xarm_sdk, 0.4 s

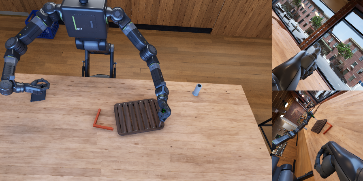R 456 -190 945, -85 49 -20, 53 79 -31, 0, tips 18 42 106, 19 51 107, 7 45 63, -10 43 56, -22 42 51. L 700 485 972, 75 -65 6, -64 -75 -13, 0, tips 65 -95 79, 22 -33 64, 6 -30 61, -11 -27 56, -27 -39 72. Base. Camera 1212 330 1881, -61 3 -79, -2 100 6
right.set_servo_cartesian([456.0, -190.4, 944.6, -122.1, -68.4, 90.0])
right.set_gripper_position(0)
right.move_thumb(17.7, 41.6, 106.3)
right.move_index(19.4, 50.8, 107.2)
right.move_middle(6.8, 44.6, 63.1)
right.move_ring(-10.1, 43.1, 56.0)
right.move_little(-21.7, 41.5, 50.7)
left.set_servo_cartesian([699.5, 485.4, 972.2, -65.1, -81.7, -155.6])
left.set_gripper_position(0)
left.move_thumb(64.8, -94.8, 79.3)
left.move_index(22.0, -33.1, 64.4)
left.move_middle(5.6, -30.1, 61.5)
left.move_ring(-10.7, -26.9, 56.0)
left.move_little(-27.4, -38.6, 72.2)
base.move(0.0, 0.0, 0.0)

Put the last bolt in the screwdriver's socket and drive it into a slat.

right.set_servo_cartesian([456.7, -190.5, 944.2, -122.0, -68.4, 89.9])
right.move_thumb(18.3, 47.6, 102.3)
right.move_index(20.6, 46.3, 104.9)
right.move_ring(-10.2, 43.4, 55.8)
right.move_little(-21.3, 41.5, 50.7)
left.set_servo_cartesian([699.5, 484.5, 962.4, -64.9, -82.0, -155.8])
left.move_thumb(64.0, -95.2, 79.3)
left.move_index(22.1, -35.8, 61.0)
left.move_middle(5.4, -34.3, 56.7)
left.move_ring(-11.2, -29.1, 52.7)
left.move_little(-27.6, -38.9, 70.1)
base.move(0.0, 0.1, 0.0)
